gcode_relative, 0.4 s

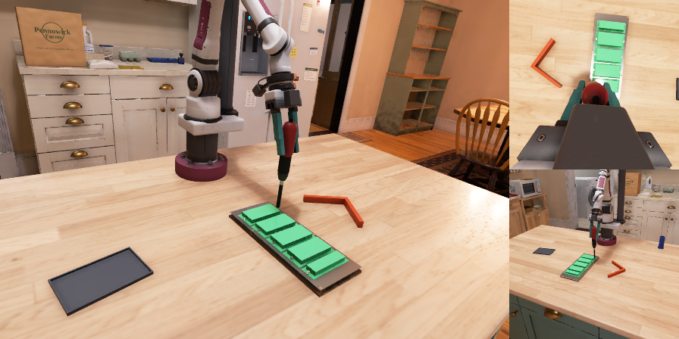R 345 50 190, 34 0 -94, 1 -100 0, 34. Camera 863 -447 431, -73 56 -39, 58 81 9

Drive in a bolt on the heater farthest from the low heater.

G91 G1 X-3.4 Y-0.7 Z-5.3 A0.0 B0.0 C0.0 S0.0
